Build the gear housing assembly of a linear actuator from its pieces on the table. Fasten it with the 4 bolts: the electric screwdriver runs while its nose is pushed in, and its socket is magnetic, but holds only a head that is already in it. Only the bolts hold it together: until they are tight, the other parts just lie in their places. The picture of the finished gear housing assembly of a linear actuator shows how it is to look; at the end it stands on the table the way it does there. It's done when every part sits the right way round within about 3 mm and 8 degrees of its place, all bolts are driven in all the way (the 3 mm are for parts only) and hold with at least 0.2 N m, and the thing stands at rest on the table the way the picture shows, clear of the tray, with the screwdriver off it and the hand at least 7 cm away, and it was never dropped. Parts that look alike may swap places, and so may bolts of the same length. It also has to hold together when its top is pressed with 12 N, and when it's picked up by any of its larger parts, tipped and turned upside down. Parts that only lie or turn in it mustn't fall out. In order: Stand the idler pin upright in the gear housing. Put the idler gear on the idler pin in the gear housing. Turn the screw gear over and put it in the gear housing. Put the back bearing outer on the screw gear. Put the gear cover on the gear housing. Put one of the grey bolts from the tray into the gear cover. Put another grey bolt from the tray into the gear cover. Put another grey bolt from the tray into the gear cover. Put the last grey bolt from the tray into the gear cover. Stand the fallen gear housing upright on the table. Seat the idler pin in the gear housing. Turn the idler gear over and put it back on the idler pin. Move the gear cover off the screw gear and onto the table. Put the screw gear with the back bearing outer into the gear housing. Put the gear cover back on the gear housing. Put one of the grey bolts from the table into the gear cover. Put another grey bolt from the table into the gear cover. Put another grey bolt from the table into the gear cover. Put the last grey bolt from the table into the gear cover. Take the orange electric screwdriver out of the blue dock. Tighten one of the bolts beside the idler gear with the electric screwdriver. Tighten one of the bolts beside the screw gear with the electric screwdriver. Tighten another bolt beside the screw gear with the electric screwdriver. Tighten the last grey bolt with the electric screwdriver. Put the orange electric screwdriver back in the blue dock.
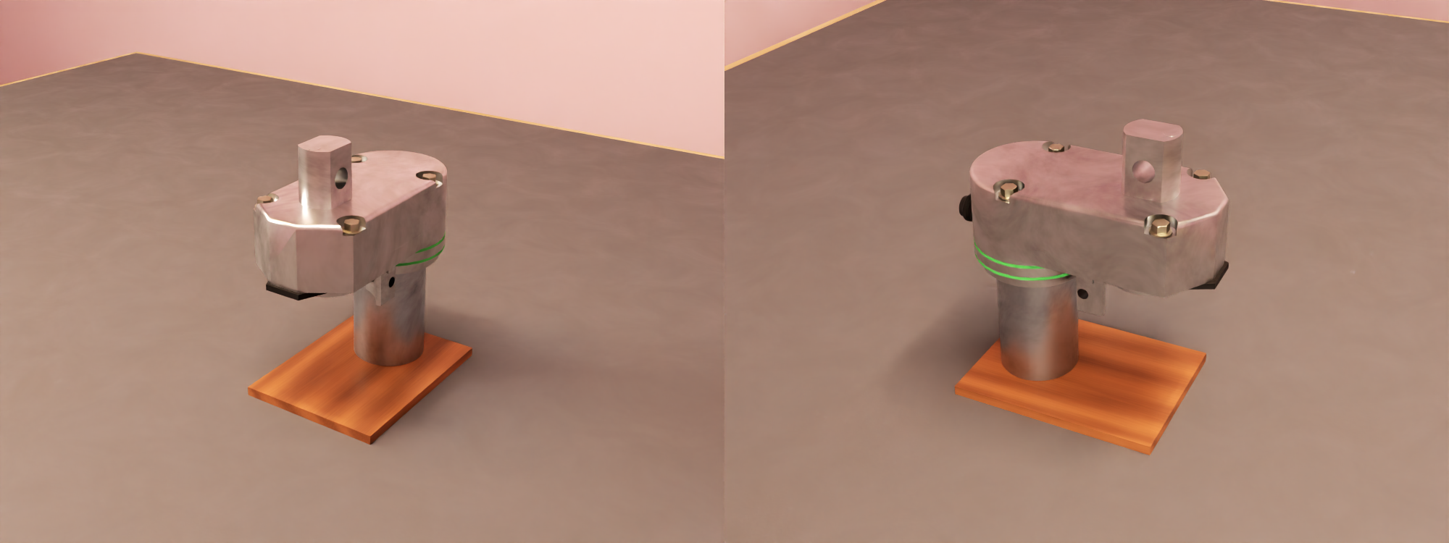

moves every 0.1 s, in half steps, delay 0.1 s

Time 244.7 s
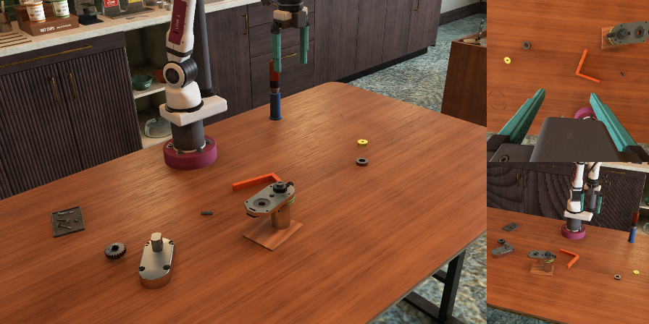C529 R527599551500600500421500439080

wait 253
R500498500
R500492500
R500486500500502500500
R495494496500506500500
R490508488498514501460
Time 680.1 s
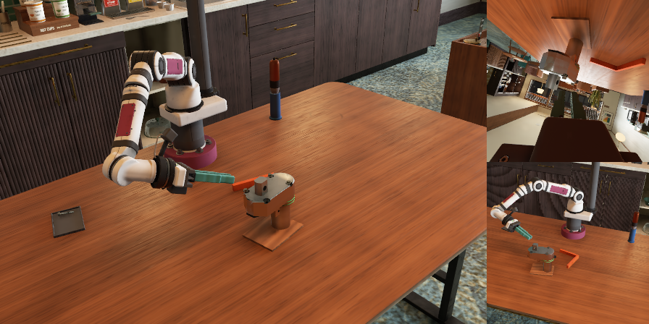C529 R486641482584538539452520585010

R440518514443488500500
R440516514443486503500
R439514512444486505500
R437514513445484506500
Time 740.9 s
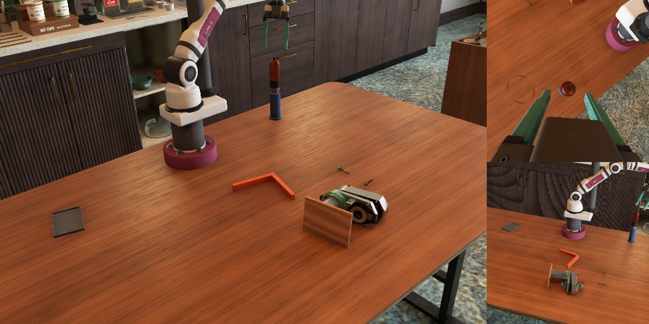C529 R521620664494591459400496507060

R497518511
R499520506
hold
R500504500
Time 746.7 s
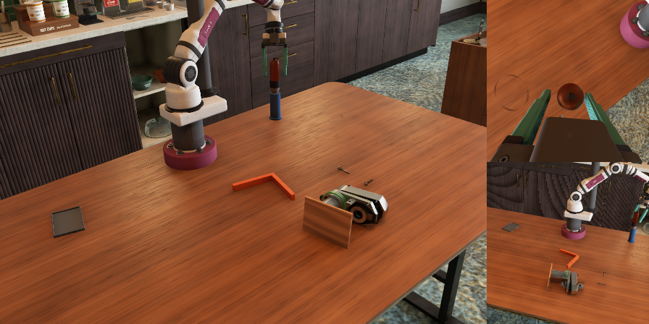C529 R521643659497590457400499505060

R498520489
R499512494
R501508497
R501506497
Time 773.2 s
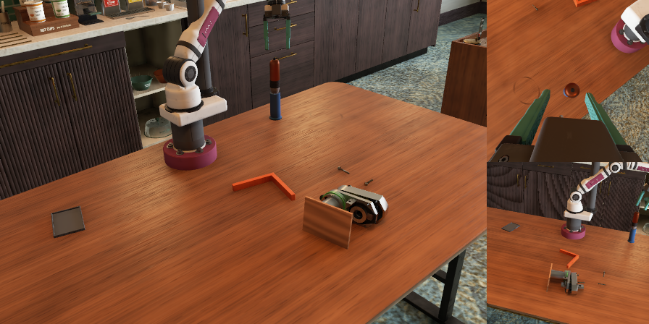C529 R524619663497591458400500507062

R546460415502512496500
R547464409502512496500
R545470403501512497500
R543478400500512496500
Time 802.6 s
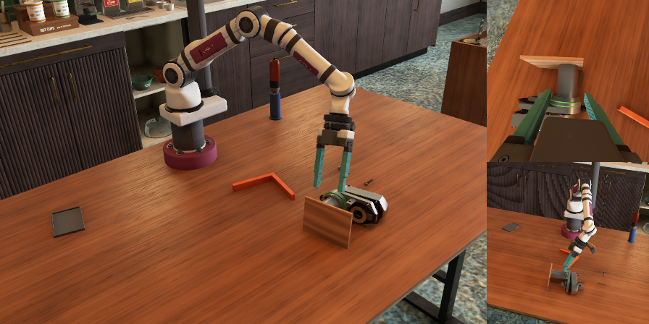C529 R545662499483589457424516563058

R498528485518494484500
R497538480517496485500
R497542480511498491500
R497540483
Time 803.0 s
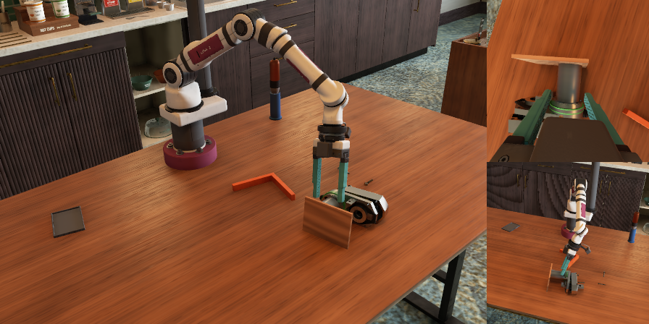C529 R544667496492593465424517563058

R499534487
R498528489
R499522494
R500514496
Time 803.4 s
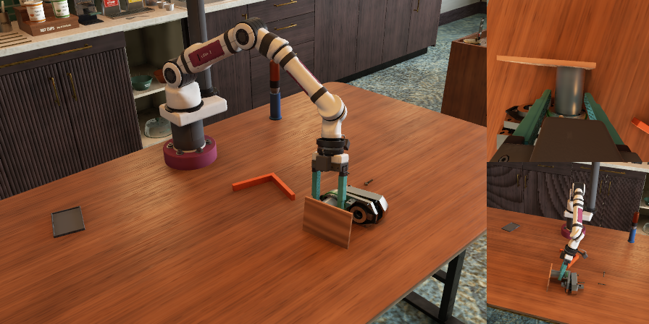C529 R544675493493594467424516563058

R500510496
hold
R499504498
R500502500499500498460
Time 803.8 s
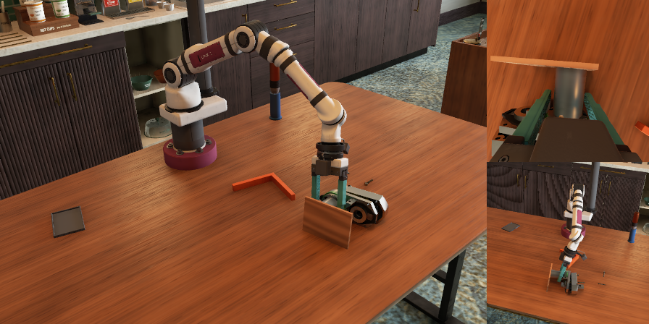C529 R544677492493594467424516563058

R500500500500500500460
R500498500500500500460
R500500500500500500460
R502500499499500498490
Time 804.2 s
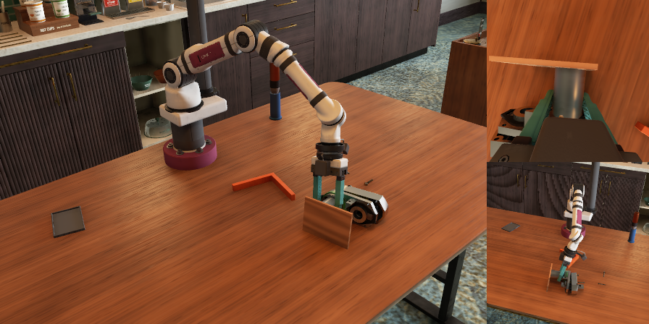C529 R543677492493594467424516563048

R502500499499500498490
R502500499499500498490
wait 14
R502500499499500498500
hold
hold
hold
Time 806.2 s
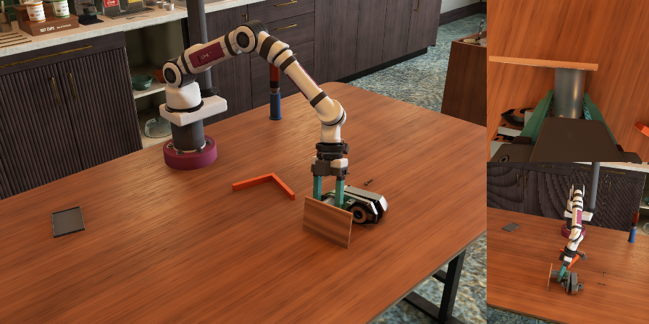C529 R543677492493594468424516563048

hold
hold
hold
hold
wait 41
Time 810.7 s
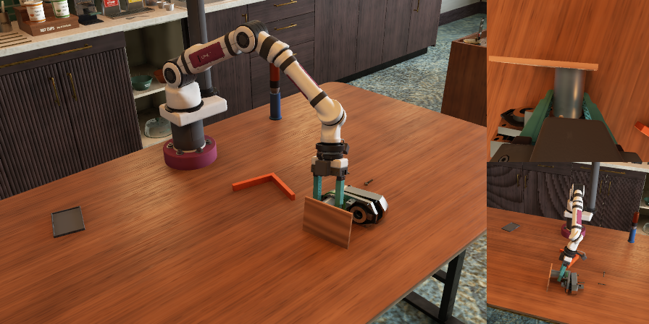C529 R543677492493594468424516563048

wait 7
R498500501
R493500507
R487500513
R478502518
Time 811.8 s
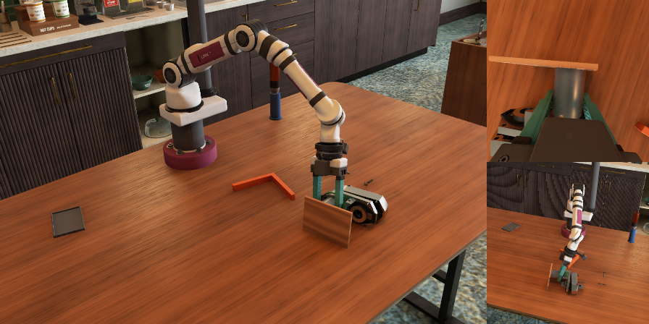C529 R543677493494594466424518562048

R475502520
R473502521
R474502523
R474502523
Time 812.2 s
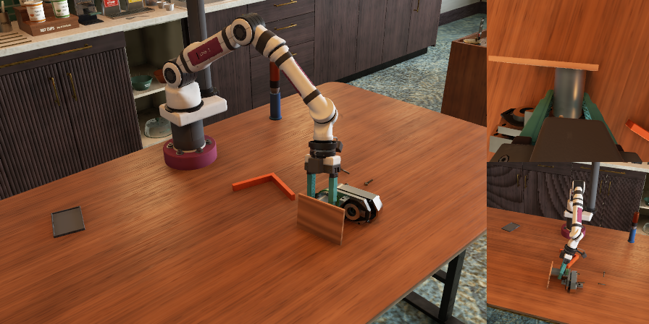C529 R540677496495594466425518563048

R473500524
R473500524
R474500523
R478500518
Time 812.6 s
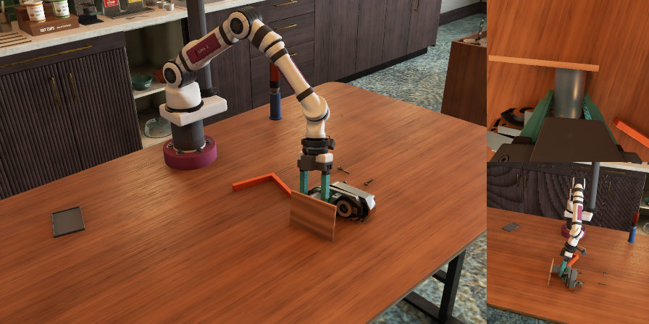C529 R535677499495594467424518563048

R483500515
hold
hold
hold
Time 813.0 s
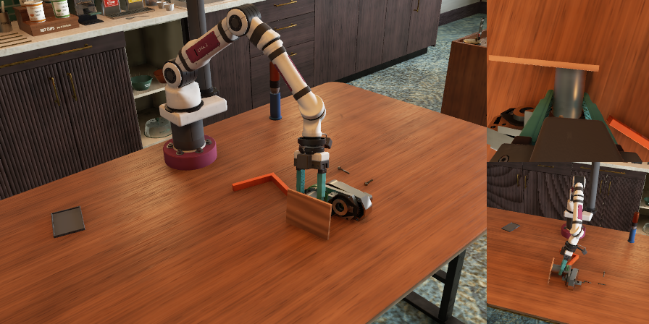C529 R534677501495594467425518564048

hold
hold
hold
hold
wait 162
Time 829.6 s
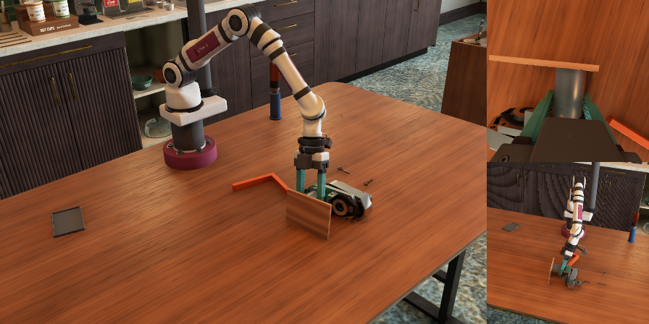C529 R534677501494594467425518564048

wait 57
R494500506501496502500
hold
hold
hold
hold
hold
hold
hold
hold
hold
hold
hold
hold
hold
hold
R494498506
R495498503
R494496501
R492494498
R490492495
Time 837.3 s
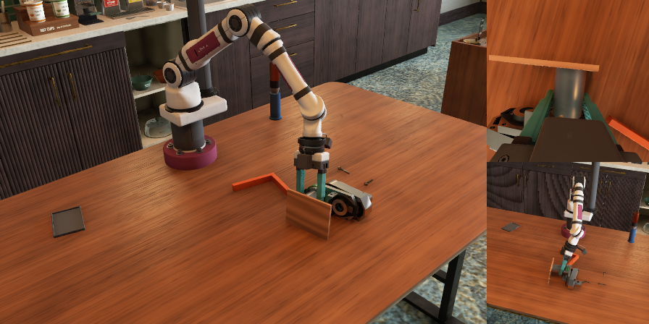C529 R533677501494594468425517564048

R490490492500496500500
R491488489501498497500
R490486488503500493500
R489486486505502492500
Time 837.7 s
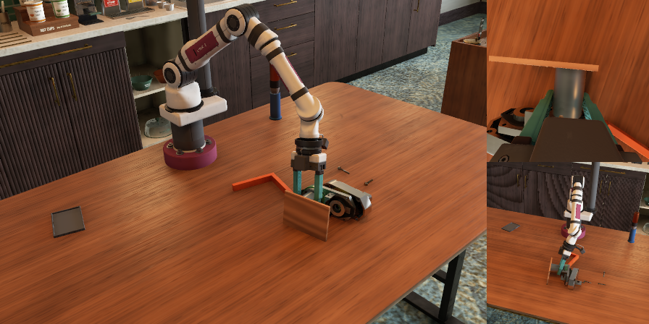C529 R531677500495595469423516562048

R488484484509504492500
R488482484510502489500
R484480482511502488500
R484470482511504488500
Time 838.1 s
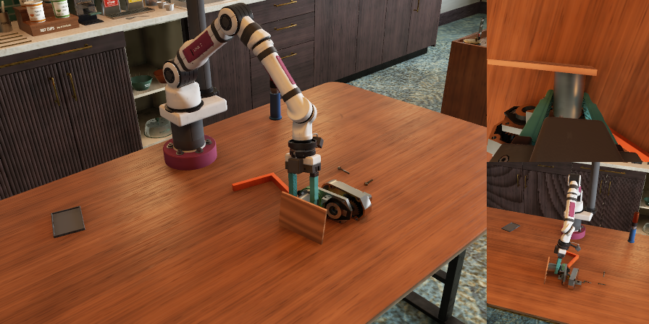C529 R529676497500597476424516563048

R486470481511504488500
R490476480509502487500
R490480485507502489500
R493482488506502491500
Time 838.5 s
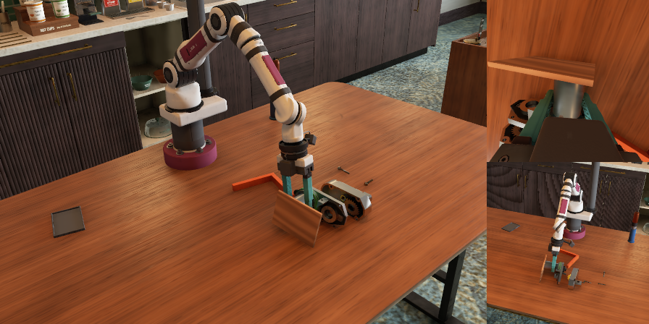C529 R526673494507599485425515565048

R495484492505502492500
R499486494
R500486496500500496500
hold
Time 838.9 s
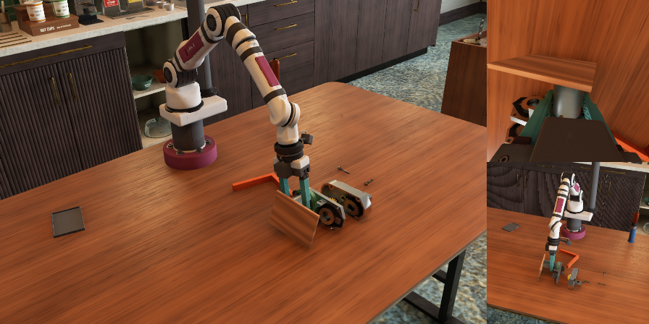C529 R525672492510599489427515566048

R500488500500500496500
hold
hold
hold
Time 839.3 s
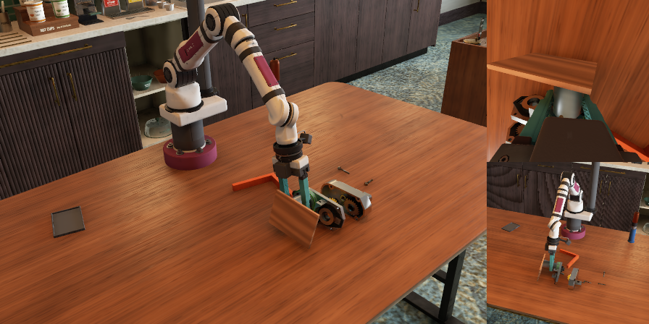C529 R525672492511599489427516566048

hold
hold
hold
hold
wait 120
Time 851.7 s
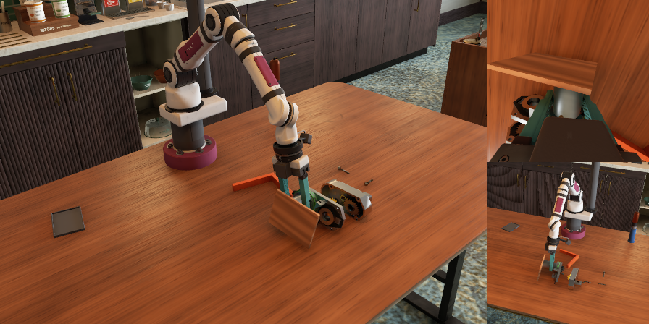C529 R525672492511599489426516566048

hold
hold
hold
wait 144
R500492500501502494500
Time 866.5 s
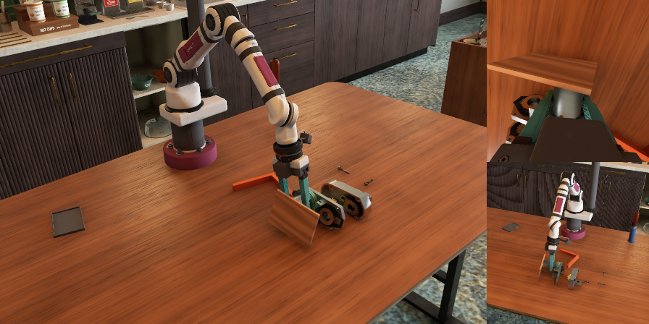C529 R525672492511599489426516566048

R499492498505502492500
R496492498506502491500
R493492500506502491500
R487492506
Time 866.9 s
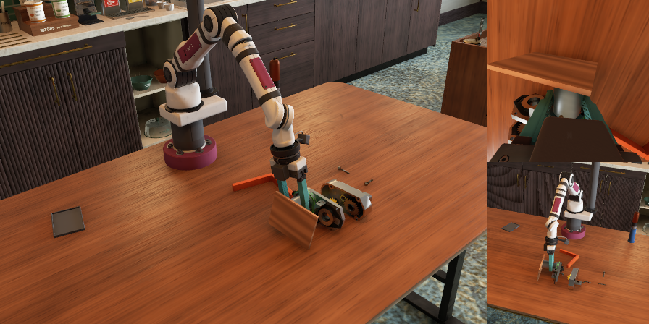C529 R524673492515599493428516567048

R482490509
R480490513500502500500
R480490513
R478490514
